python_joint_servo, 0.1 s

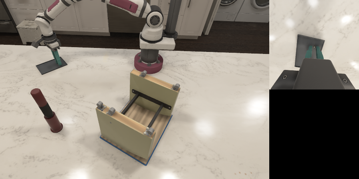R joints 87 63 63 -17 64 117, 26 -525 18, 0 0 -100, 66 75 0, 14. Camera 796 -96 610, -69 2 -72, -1 100 4
arm.servo_j([1.523, 1.098, 1.096, -0.298, 1.109, 2.040])
arm.gripper.move(0.014)

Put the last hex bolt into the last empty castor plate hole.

arm.servo_j([1.523, 1.099, 1.097, -0.298, 1.107, 2.041])
arm.gripper.move(0.000)
